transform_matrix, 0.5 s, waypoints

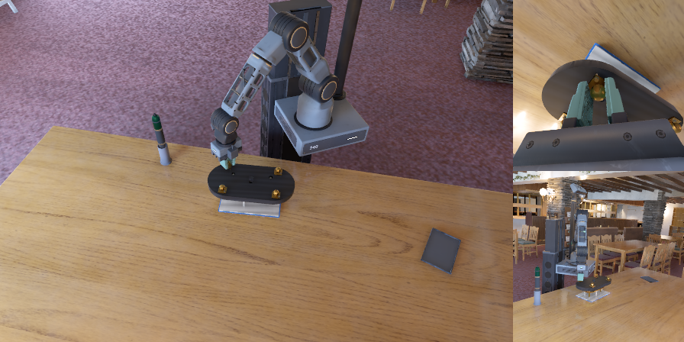R 201 -406 131, 0 1 -100, -33 95 1, 20. Base. Camera 1112 -624 1088, -64 23 -73, 33 94 1
matrix: -0.945 -0.327 -0.005 0.201 -0.327 0.945 0.006 -0.406 0.003 0.007 -1.000 0.131; gripper: 0.020
base: 0.000 0.000 0.000

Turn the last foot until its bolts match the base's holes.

matrix: -0.945 -0.327 -0.005 0.201 -0.327 0.945 0.006 -0.406 0.003 0.007 -1.000 0.125; gripper: 0.017
